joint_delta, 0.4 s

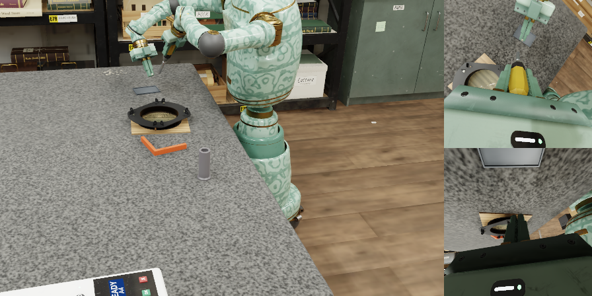R joints 87 45 -93 91 137 -78 126, 484 -142 112, -22 53 -82, -92 -38 0, 3. L joints 102 37 -85 126 102 -74 51, 426 10 264, 22 -52 -82, -89 -45 5, 29. Torso joints 280. Base. Camera 816 2150 975, -25 -84 -47, -96 27 4

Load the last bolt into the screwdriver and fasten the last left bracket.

R472489511498513526484498 L464508512517436543505490
